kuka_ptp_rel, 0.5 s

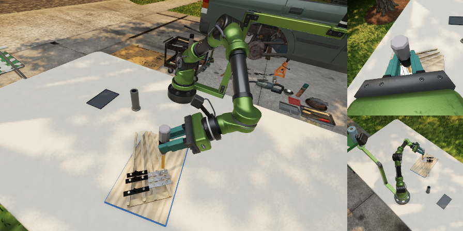R joints -54 43 -25 77 -70 91 -95, 487 155 202, 41 -76 -51, -88 -47 0, 29. Camera 721 275 562, -66 -29 -69, -47 88 8

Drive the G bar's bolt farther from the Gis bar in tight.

PTP_REL {A1 0.00, A2 0.97, A3 0.33, A4 -0.30, A5 0.22, A6 -0.17, A7 0.79}
GRIP(0.4)
